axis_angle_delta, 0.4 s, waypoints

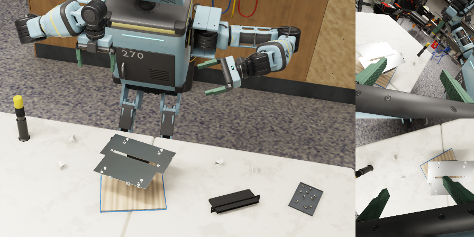R 417 -112 417, 0 0 -100, 0 100 0, 110. L 375 280 401, 28 -92 -29, -86 -37 35, 110. Base. Camera 1799 350 1291, -79 -9 -60, -16 98 7

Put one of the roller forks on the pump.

right position: 0.0 0.0 -0.1; rotation: -0.23 0.97 0.11 0.1
left position: -2.1 0.0 -7.5; rotation: 0.62 -0.49 -0.61 39.0
